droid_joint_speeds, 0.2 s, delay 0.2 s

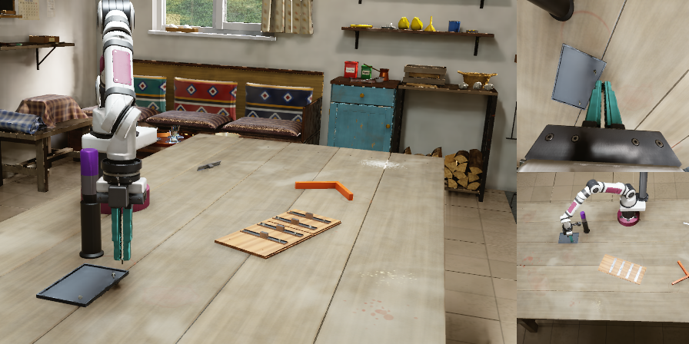R joints 59 49 84 -15 55 -2, 241 -409 816, 0 -1 -100, 95 31 0, 5. Camera 752 -1339 1242, -26 93 -25, 96 28 4

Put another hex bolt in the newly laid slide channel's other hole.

[-0.31, -0.20, 0.34, 0.06, -0.17, -1.34, 1.00]
